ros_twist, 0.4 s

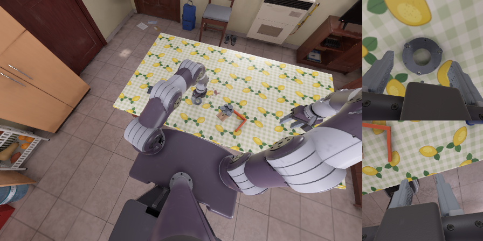R 389 -419 293, 1 -1 -100, -13 -99 0, 42. L 531 71 42, 0 0 -100, -80 60 0, 90. Base. Camera -4 18 874, 35 13 -93, 35 -94 0

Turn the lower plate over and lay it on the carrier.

right_twist: {linear: {x: 0.000, y: 0.000, z: 0.000}, angular: {x: 0.00, y: 0.00, z: 0.00}}
right_gripper: {position: 0.042}
left_twist: {linear: {x: 0.002, y: 0.002, z: -0.047}, angular: {x: 0.00, y: 0.00, z: 0.00}}
left_gripper: {position: 0.090}
cmd_vel: {linear: {x: 0.000, y: 0.000}, angular: {z: 0.000}}
